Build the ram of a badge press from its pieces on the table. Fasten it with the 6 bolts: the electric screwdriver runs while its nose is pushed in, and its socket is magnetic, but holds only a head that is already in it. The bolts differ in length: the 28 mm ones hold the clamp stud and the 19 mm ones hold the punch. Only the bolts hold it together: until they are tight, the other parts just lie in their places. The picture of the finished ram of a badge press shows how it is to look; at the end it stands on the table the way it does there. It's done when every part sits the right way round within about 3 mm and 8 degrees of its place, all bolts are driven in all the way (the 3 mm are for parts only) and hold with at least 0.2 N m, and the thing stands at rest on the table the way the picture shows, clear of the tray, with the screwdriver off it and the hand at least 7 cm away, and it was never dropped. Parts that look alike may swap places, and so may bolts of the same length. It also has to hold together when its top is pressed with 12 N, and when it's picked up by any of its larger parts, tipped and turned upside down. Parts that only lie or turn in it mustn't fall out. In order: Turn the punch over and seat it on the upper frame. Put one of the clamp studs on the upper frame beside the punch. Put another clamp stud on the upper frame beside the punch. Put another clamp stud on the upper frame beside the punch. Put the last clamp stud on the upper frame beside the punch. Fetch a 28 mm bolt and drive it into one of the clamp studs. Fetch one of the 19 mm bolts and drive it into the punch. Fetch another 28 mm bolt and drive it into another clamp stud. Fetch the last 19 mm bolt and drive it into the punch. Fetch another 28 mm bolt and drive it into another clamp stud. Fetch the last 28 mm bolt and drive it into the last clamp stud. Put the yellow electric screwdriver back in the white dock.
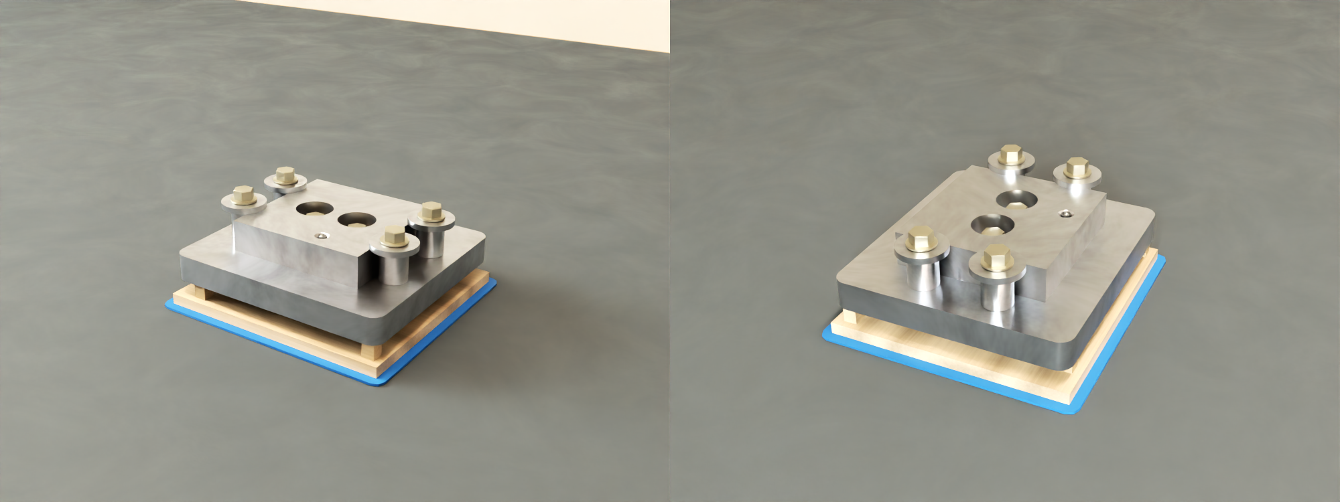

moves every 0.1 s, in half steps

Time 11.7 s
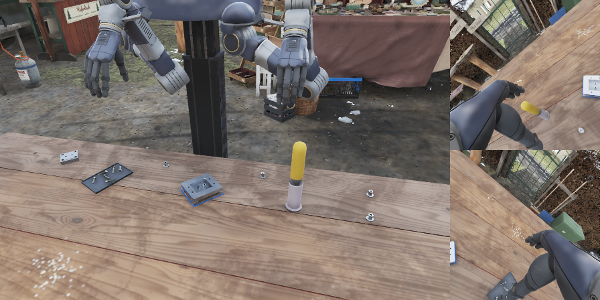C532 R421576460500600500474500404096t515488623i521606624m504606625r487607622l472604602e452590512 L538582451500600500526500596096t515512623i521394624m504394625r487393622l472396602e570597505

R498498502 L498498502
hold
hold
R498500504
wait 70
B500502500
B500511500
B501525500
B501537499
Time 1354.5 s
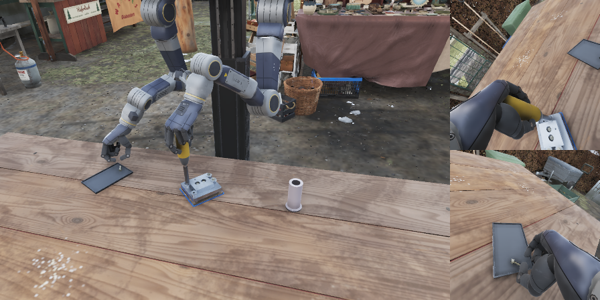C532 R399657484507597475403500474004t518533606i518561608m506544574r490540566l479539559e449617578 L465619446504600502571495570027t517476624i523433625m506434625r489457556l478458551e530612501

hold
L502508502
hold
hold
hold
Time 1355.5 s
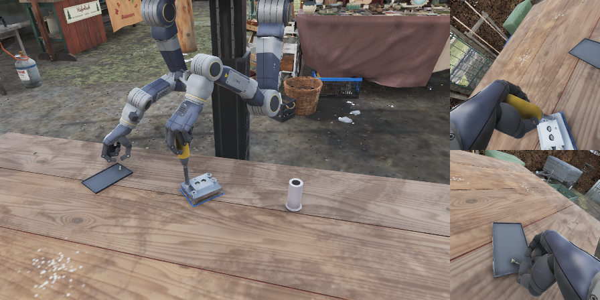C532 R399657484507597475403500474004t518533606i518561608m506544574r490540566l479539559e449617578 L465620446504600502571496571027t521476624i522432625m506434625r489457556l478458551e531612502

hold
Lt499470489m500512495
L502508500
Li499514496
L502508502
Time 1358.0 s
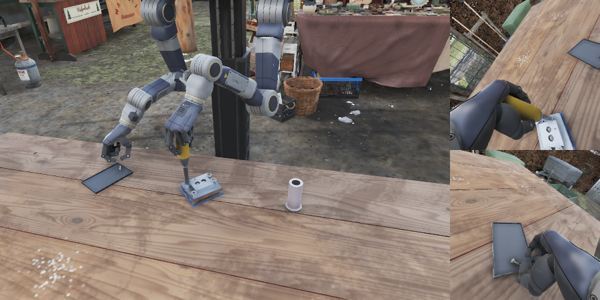C532 R399657484507597475403500474004t518533606i518561608m506544574r490540566l479539559e449617578 L465620446504600502571495570027t516476624i524433625m507434625r489457556l478458551e530613502

hold
hold
hold
Lm499512496
Lt503469489
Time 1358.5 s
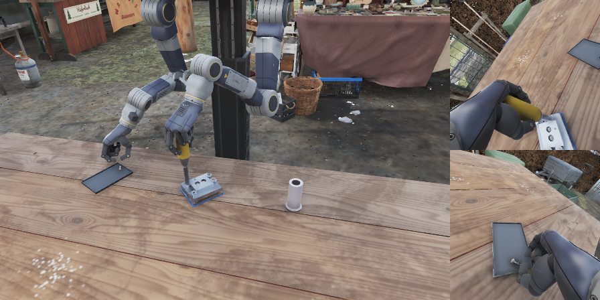C532 R399657484507597475403500474004t518533606i518561608m506544574r490540566l479539559e449617578 L465620446504600502571495570027t516476624i524433625m507434625r489457556l478458551e530613502

hold
hold
hold
hold
Li497514496
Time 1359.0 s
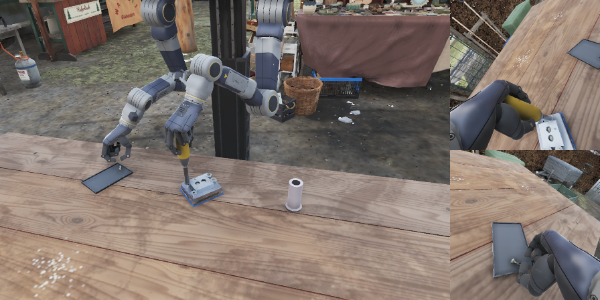C532 R399657484507597475403500474004t518533606i518561608m506544574r490540566l479539559e449617578 L465620446504600502571495570027t516476624i524433625m506434625r489457556l478458551e530613502

hold
hold
hold
hold
hold
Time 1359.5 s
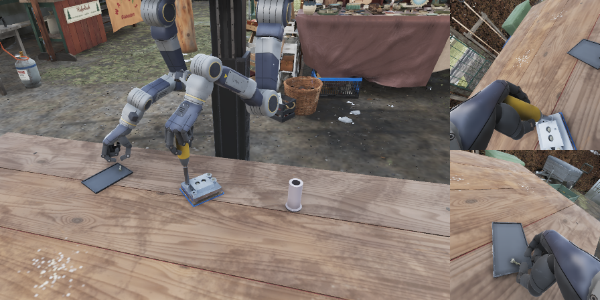C532 R399657484507597475403500474004t518533606i518561608m506544574r490540566l479539559e449617578 L465620446504600502571495570027t516476624i523433625m506434625r489457556l478458551e530613502

L502510502
hold
hold
hold
hold
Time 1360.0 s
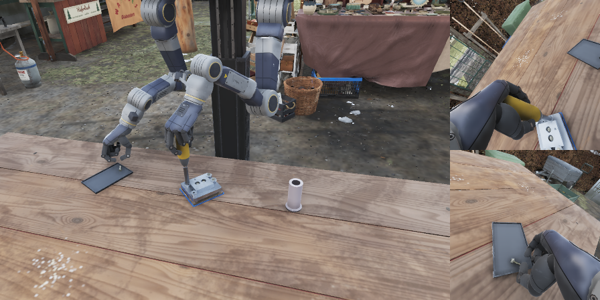C532 R399657484507597475403500474004t518533606i518561608m506544574r490540566l479539559e449617578 L465620446504600502571495570027t516476624i523433625m506434625r489457556l478458551e530613502

hold
hold
hold
hold
hold
